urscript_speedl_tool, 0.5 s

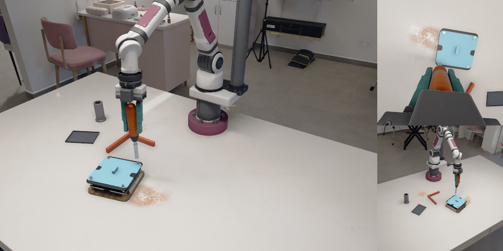R -170 500 776, -3 99 -14, -98 0 22, 31. Camera 1455, 0 53 85, 100 0 0

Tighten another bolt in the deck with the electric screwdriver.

speedl(in_tool([-0.004, 0.000, 0.017, 0.00, 0.00, 0.00]), a=5)
rq_move(255)
